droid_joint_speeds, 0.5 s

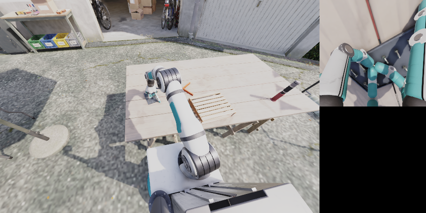R joints -10 61 68 0 51 -95, 718 120 761, 0 -1 -100, -28 96 -1, 6, tips 0 -11 130, 105 -34 136, 7 9 131, -7 8 131, -106 -34 135. Torso joints 637. Base. Head -11 55. Camera 14 174 1573, 57 -11 -82, -18 -98 0

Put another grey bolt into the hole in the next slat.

[-0.02, -0.07, 0.04, -0.04, 0.04, 0.04, 0.97, 0.000, 0.002, 0.001, 0.000, 0.000, 0.000, 0.000, 0.000, 0.000, -0.002, -0.002, -0.001, -0.004, -0.002, -0.002, 0.000, 0.000, 0.000, 0.000, 0.00, 0.00]
